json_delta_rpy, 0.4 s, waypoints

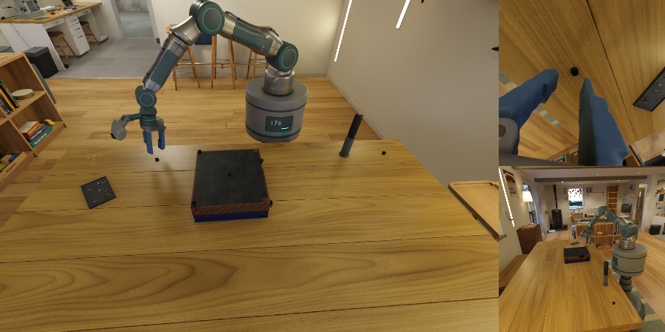R 353 -622 821, 13 -13 -98, 69 -69 19, 40. Base. Camera 1202 -250 1467, -74 7 -67, 7 100 2

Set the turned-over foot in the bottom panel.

{"arm": {"position": {"x": 3.5, "y": 4.2, "z": -15.4}, "rotation": {"roll": -1.0, "pitch": -1.1, "yaw": -0.1}, "grip": 0.24}}
